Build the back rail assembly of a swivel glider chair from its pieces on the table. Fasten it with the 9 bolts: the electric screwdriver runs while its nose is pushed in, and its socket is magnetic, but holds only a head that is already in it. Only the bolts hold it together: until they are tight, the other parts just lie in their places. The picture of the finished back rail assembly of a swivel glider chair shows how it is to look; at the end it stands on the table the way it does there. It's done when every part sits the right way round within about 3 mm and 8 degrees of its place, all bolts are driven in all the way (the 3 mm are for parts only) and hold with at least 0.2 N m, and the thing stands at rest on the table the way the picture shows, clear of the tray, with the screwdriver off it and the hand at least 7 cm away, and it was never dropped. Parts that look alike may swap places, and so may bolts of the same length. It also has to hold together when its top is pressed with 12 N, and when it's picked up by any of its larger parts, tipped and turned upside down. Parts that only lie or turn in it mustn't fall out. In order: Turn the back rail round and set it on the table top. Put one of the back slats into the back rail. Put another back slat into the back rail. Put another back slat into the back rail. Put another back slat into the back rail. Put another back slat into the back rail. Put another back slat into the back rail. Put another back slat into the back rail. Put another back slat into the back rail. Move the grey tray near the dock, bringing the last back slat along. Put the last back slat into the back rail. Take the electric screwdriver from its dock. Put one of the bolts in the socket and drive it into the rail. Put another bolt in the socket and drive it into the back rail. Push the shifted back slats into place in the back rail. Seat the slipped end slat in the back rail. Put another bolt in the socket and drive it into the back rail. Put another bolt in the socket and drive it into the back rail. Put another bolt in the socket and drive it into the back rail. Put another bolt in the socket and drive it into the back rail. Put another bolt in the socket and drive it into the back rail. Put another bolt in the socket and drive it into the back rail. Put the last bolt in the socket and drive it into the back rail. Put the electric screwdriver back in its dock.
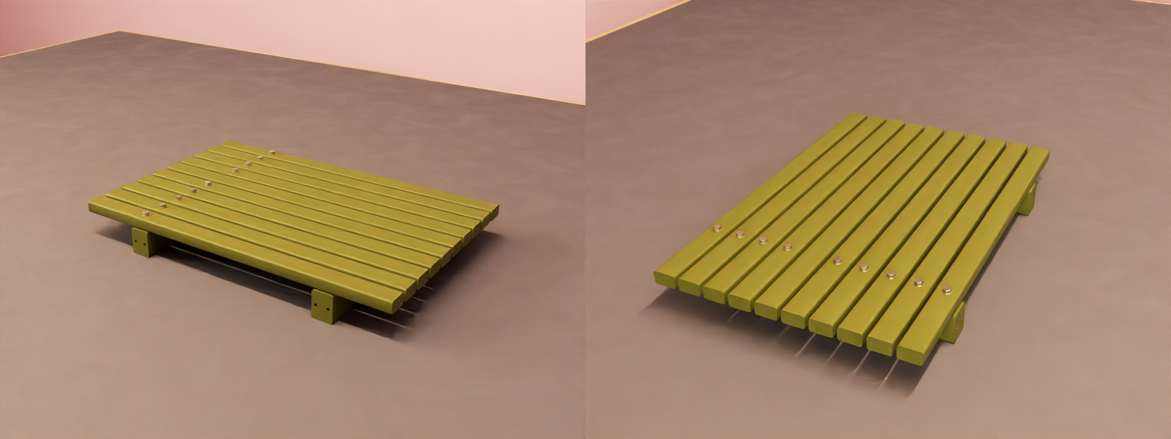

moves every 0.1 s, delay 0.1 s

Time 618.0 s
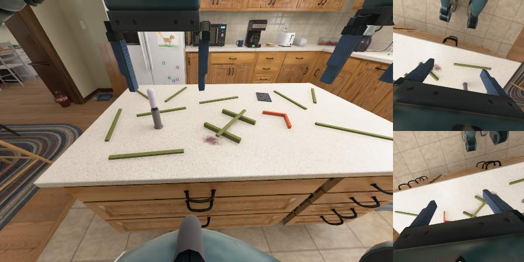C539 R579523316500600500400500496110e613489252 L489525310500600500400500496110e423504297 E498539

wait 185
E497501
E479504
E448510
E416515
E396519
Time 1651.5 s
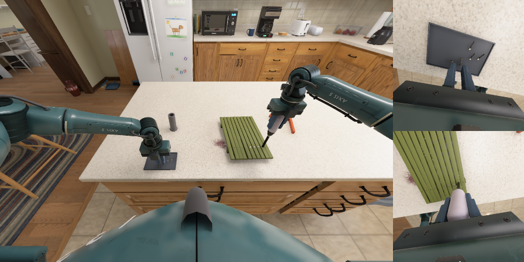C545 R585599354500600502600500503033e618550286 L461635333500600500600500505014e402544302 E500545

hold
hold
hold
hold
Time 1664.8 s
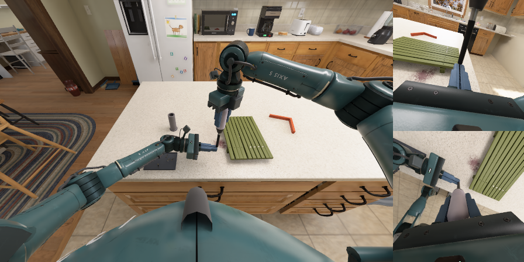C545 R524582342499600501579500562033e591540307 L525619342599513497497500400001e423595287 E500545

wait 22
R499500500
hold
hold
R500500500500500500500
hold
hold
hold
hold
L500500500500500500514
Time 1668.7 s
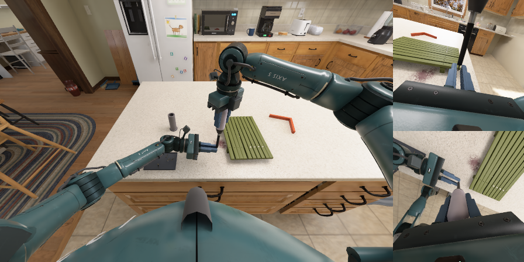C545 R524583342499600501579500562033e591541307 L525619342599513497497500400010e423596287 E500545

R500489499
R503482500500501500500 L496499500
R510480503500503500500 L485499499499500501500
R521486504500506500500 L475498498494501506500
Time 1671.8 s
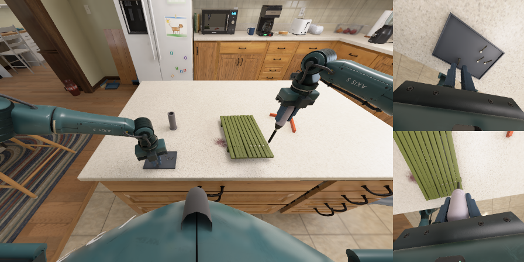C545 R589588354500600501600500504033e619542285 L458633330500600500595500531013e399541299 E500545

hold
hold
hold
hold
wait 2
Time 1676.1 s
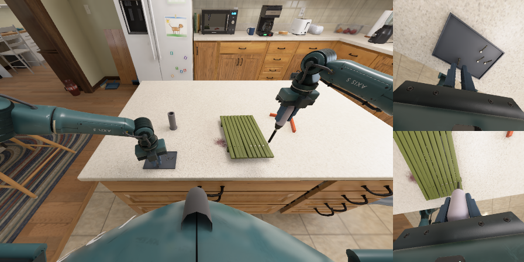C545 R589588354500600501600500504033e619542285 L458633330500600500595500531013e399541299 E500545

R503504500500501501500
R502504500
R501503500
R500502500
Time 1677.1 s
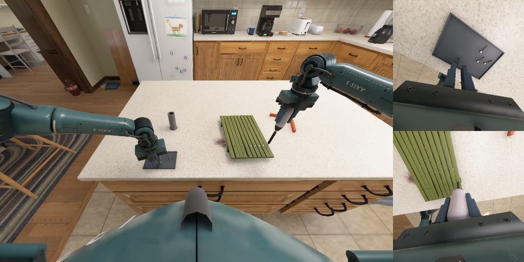C545 R590591354499600501600501503033e620543285 L458633330500600500595500531013e399541299 E500545

hold
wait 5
R499499501
hold
R500500500
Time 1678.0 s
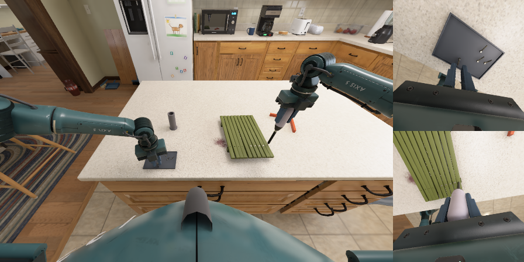C545 R589591354499600501600501503033e619543285 L458633330500600500595500531013e399541299 E500545

R501501500
R501502500
R500502500
R500502500
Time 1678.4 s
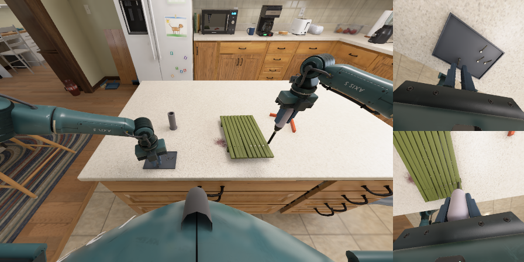C545 R590592354499600501600501503033e620543285 L458633330500600500595500531013e399541299 E500545

R500502500
hold
R500500500
hold
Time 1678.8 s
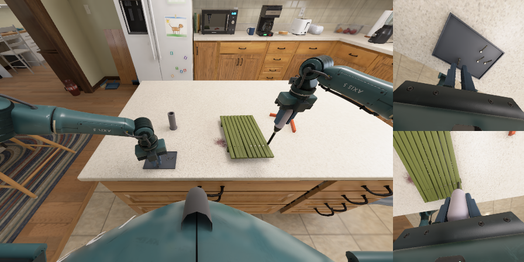C545 R590593354499600501600501503033e620544285 L458633330500600500595500531013e399541299 E500545

hold
hold
hold
hold
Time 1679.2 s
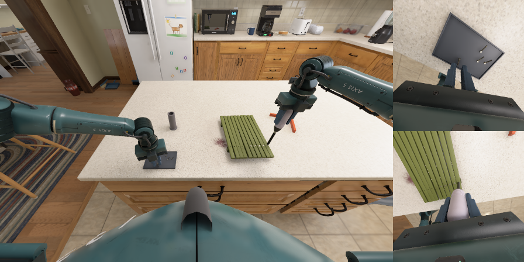C545 R590593355499600501600501503033e620544285 L458633330500600500595500531013e399541299 E500545

hold
hold
hold
hold
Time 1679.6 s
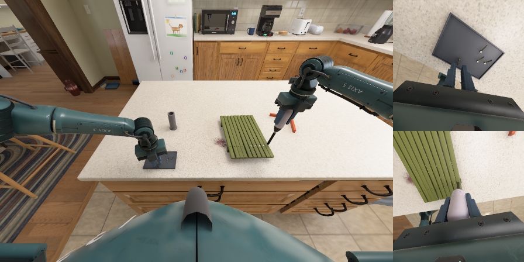C545 R590593355499600501600501503033e620544285 L458633330500600500595500531013e399541299 E500545

hold
hold
R501499499
R502499499
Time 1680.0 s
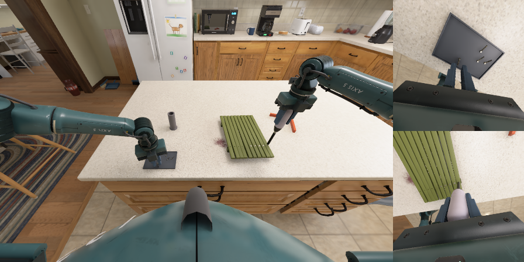C545 R590593354499600501600501503033e620544285 L458633330500600500595500531013e399541299 E500545

R501499500
R499499500
hold
hold
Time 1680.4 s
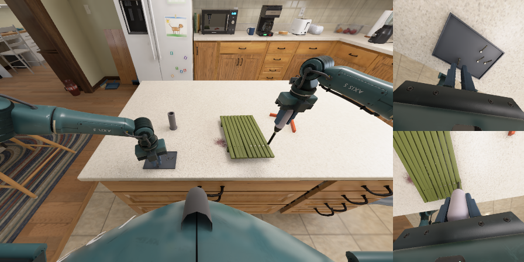C545 R590593354499600501600501503033e620544285 L458633330500600500595500531013e399541299 E500545

hold
hold
hold
hold
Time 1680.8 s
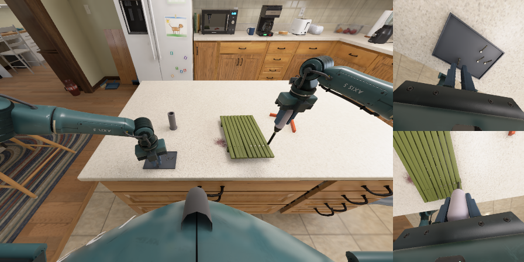C545 R590593354499600501600501503033e620544285 L458633330500600500595500531013e399541299 E500545

hold
hold
hold
hold
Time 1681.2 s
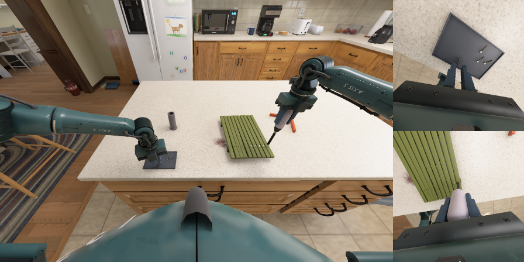C545 R590593354499600501600501503033e620544285 L458633330500600500595500531013e399541299 E500545

hold
hold
hold
R501499501
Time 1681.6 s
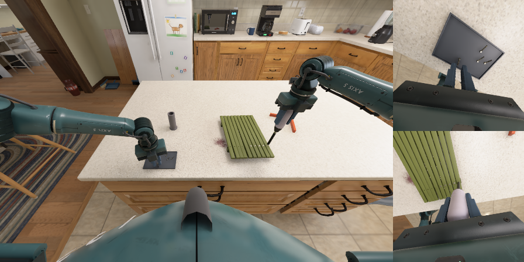C545 R590593354499600501600501503033e620544285 L458633330500600500595500531013e399541299 E500545

hold
hold
hold
hold
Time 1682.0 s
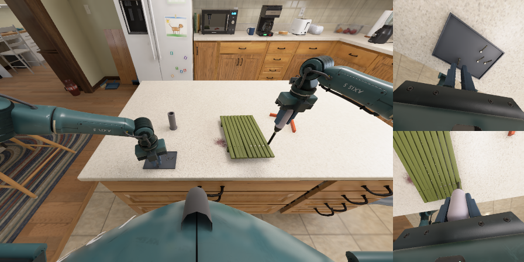C545 R590593355499600501600501503033e620544285 L458633330500600500595500531013e399541299 E500545

hold
hold
hold
hold
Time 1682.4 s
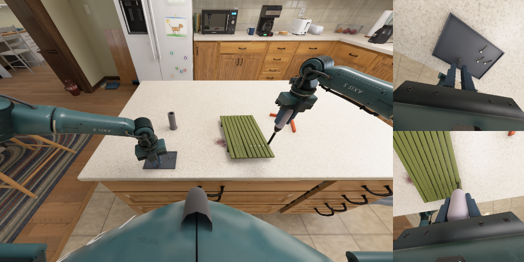C545 R590593355499600501600501503033e620544285 L458633330500600500595500531013e399541299 E500545

hold
hold
hold
hold
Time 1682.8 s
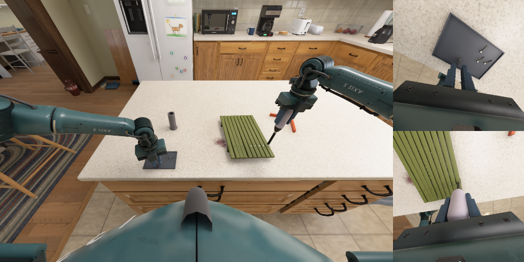C545 R590593355499600501600501503033e620544285 L458633330500600500595500531013e399541299 E500545

hold
R500502499
R500505499
R500507500
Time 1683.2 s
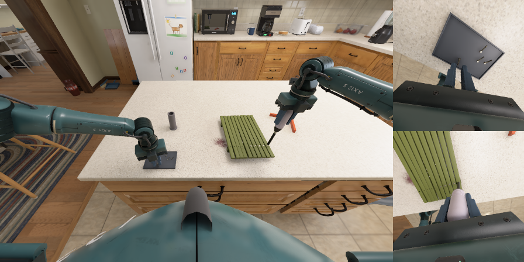C545 R590594354499600501600501503033e620544284 L458633330500600500595500531013e399541299 E500545

R500508500
R500508500
hold
hold
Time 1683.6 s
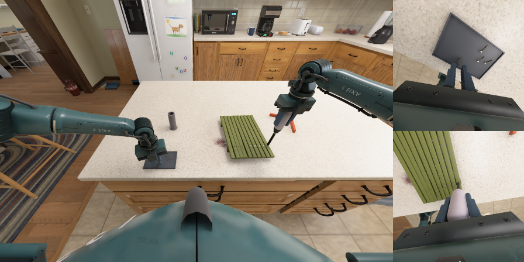C545 R590595355499600501600501503033e620545285 L458633330500600500595500531013e399541300 E500545

L500500500
R500506500
hold
hold
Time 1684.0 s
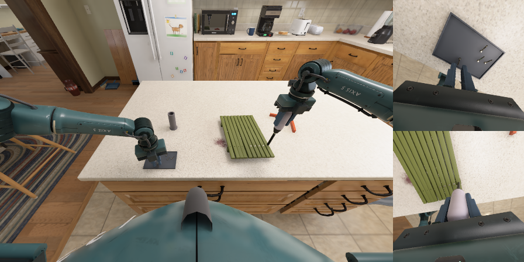C545 R590595355499600501600501503033e620545285 L458633330500600500595500531013e399541300 E500545

hold
hold
R500506500
hold
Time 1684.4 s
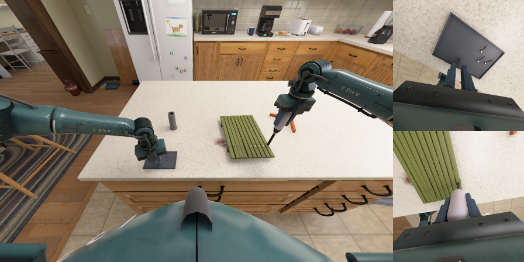C545 R590595355499600501600501503033e620545285 L458633330500600500595500531013e399541300 E500545

hold
hold
hold
hold
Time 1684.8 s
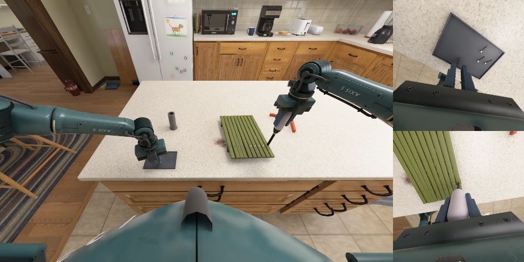C545 R590595355499600501600501503033e620545285 L458633330500600500595500531013e399541300 E500545

hold
Re499515499
hold
R500506500
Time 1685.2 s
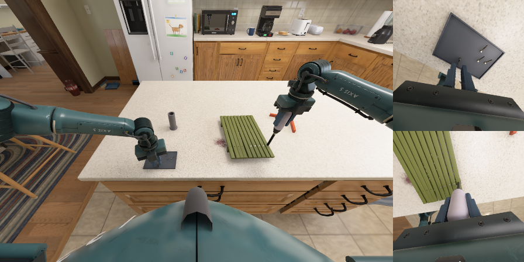C545 R590596355499600501600501503033e620547285 L458633330500600500595500531013e399541300 E500545

R500506500
hold
hold
hold
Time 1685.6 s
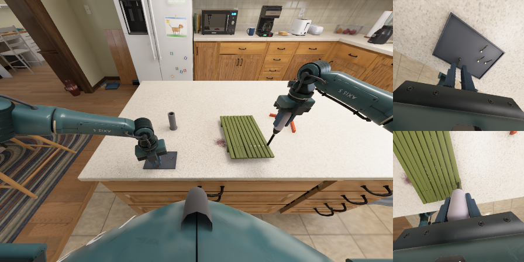C545 R590596355499600501600501503033e619549285 L458633330500600500595500531013e399541300 E500545

hold
R500506500
hold
hold
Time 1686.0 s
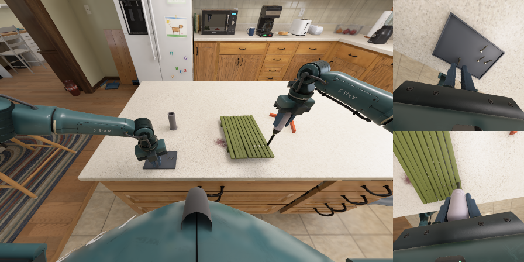C545 R590596355499600501600501503033e619549285 L458633330500600500595500531013e399541300 E500545

R500506500
hold
L499502502500500500487
L497504505
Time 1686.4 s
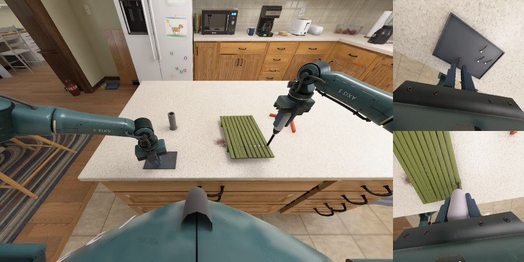C545 R590596355499600501600501503033e619549285 L458633330500600500595500531013e399541300 E500545

R500506500 L496506508
L497507509
R500506500 L498508507
L499508503
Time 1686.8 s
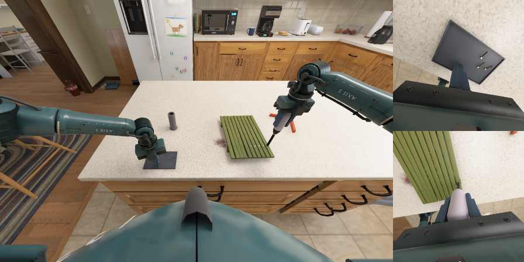C545 R590596355499600501600501503033e619549285 L456636333500600500595500531000e400543300 E500545

L500506501
hold
R500506500
L500503502
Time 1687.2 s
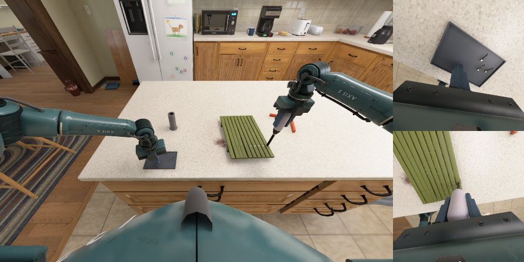C545 R590596355499600501600501503033e619549285 L456637334501600500595499531000e400544300 E500545

R500506500 L499503504
L499503504
R500506500 L498503504
L498503504
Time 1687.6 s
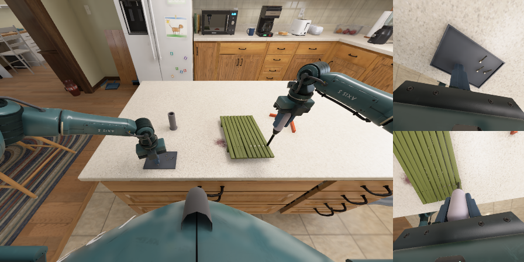C545 R590597355499600501600501503033e619549285 L456637335501600500595499531000e400544301 E500545

R500506500
L500501501
R500506500 L500498501
L500495501
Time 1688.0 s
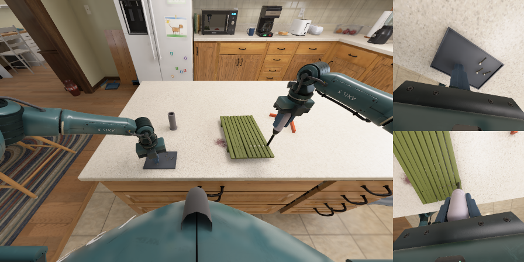C545 R590597355499600501600501503033e619549285 L455637336500600500595500531000e400544300 E500545

L501492498500500500514
L502492493
R500506500 L503494491
L504495491
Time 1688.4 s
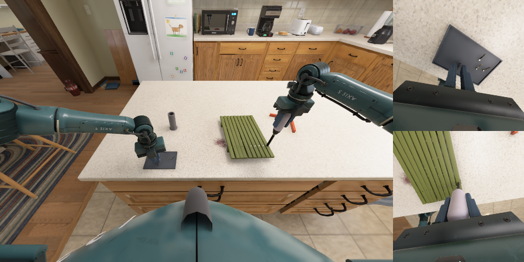C545 R590597355499600501600501503033e619549285 L456634334501600500595499531014e399542300 E500545

R500506500500500500500 L503496494
hold
hold
hold
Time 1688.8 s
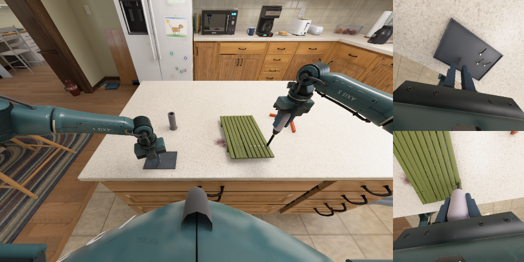C545 R590597355499600502600501503033e619549285 L457632332500600500595499532014e399541299 E500545

hold
hold
hold
hold
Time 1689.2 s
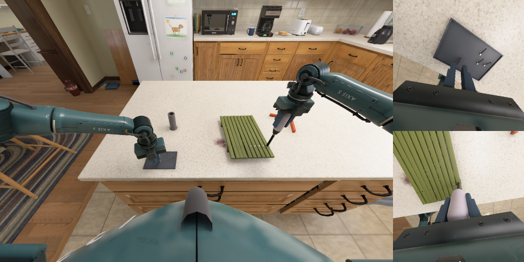C545 R590597355499600502600501503033e619549285 L457632332501600500595499531014e399542299 E500545

hold
hold
hold
hold
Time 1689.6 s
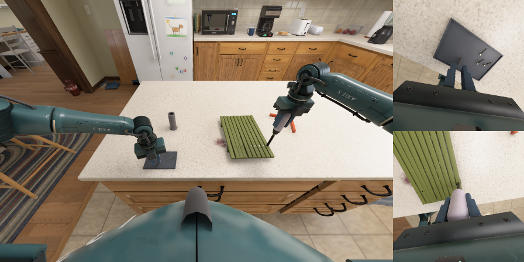C545 R590597355499600502600501503033e619549285 L457633332501600500595499531014e399542299 E500545

hold
hold
hold
hold
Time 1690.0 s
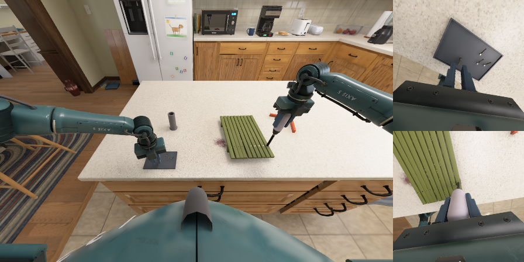C545 R590597355499600502600501503033e619549285 L457633332501600500595499531014e399542299 E500545

hold
hold
hold
hold
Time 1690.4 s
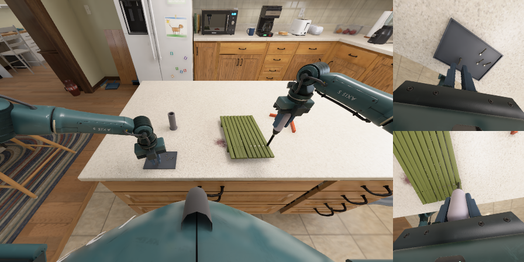C545 R590597355499600502600501503033e619549285 L457632332501600500595499531014e399542299 E500545

hold
hold
hold
hold
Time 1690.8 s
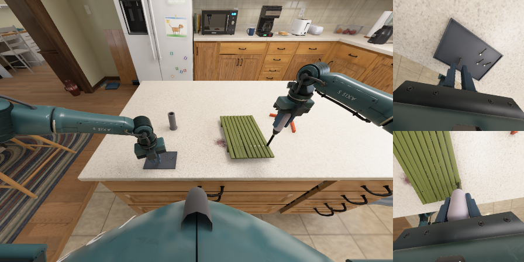C545 R590597355499600502600501503033e619549285 L457632332501600500595499531014e399542299 E500545

hold
hold
hold
hold
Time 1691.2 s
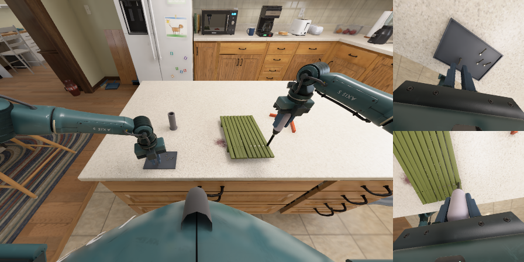C545 R590597355499600502600501503033e619549285 L457632332501600500595499531014e399542299 E500545

hold
hold
hold
hold
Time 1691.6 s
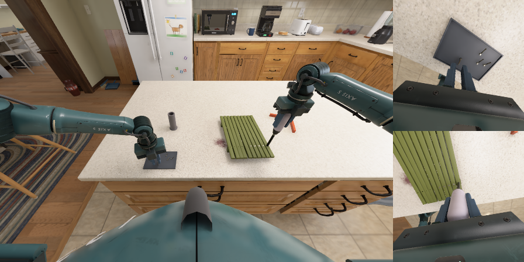C545 R590597355499600502600501503033e619549285 L457633332501600500595499531014e399542299 E500545

hold
hold
hold
hold
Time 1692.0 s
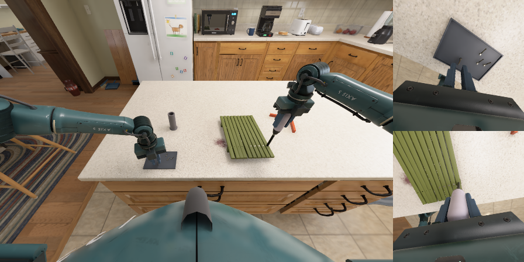C545 R590597355499600502600501503033e619549285 L457633332501600500595499531014e399542299 E500545

hold
hold
hold
hold
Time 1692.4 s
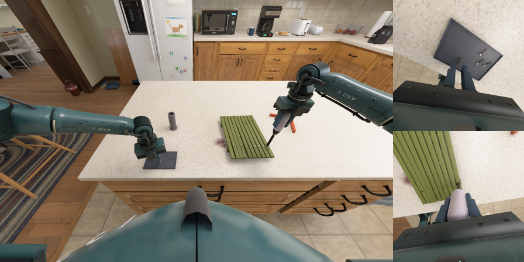C545 R590597355499600502600501503033e619549285 L457632332501600500595499531014e399542299 E500545

hold
hold
hold
L501501500500502500496
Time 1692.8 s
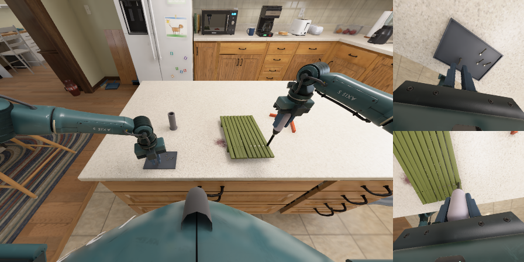C545 R590597355499600502600501503033e619549285 L457633332501600500595499531014e399542299 E500545

L501506500500507500500
L502512500500510501500
L501513500500508501500
L501511500
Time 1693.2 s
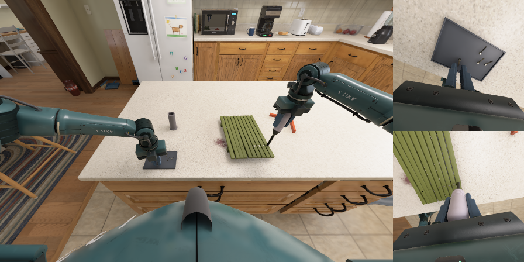C545 R590597355499600502600501503033e619549285 L457636332500600500598500522010e400543300 E500545

L500508501
L500506501
L500504500
L500502500500500500490
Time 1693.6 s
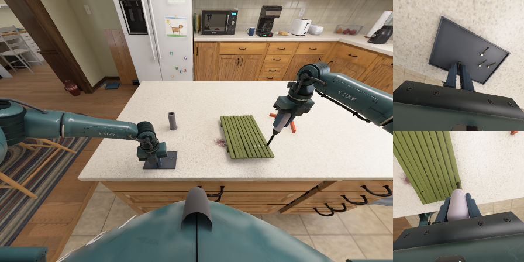C545 R590597355499600502600501503033e619549285 L457639332500600500598500520010e401545301 E500545

hold
hold
hold
hold
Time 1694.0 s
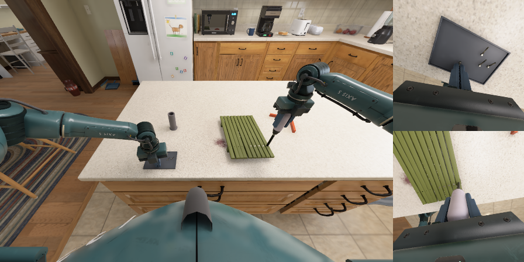C545 R590597355499600502600501503033e619549285 L457639332500600500598500520001e401545301 E500545

hold
hold
hold
hold
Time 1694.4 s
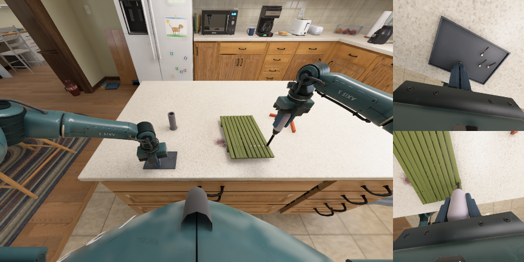C545 R590597355499600502600501503033e619549285 L457639332500600500598500520001e401545301 E500545

hold
hold
hold
hold
